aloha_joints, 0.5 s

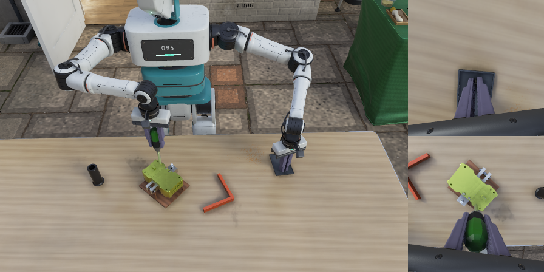R joints 98 20 -91 93 -82 92 83, 448 -45 208, -1 0 -100, -16 -99 0, 32. L joints 58 71 -75 87 -99 74 -144, 435 467 15, 0 0 -100, 35 -94 0, 6. Torso joints 350. Base. Camera 1278 155 1173, -67 -2 -75, 1 100 -3
[1.019, 1.245, -1.312, 1.526, -1.732, 1.297, -2.505, 0.05, 1.713, 0.343, -1.588, 1.618, -1.424, 1.603, 1.441, 0.25, 0.350, 0.000, 0.000, 0.000]

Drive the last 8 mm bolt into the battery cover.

[1.028, 1.256, -1.305, 1.544, -1.730, 1.313, -2.482, 0.03, 1.713, 0.344, -1.589, 1.621, -1.426, 1.600, 1.442, 0.00, 0.350, 0.000, 0.000, 0.000]
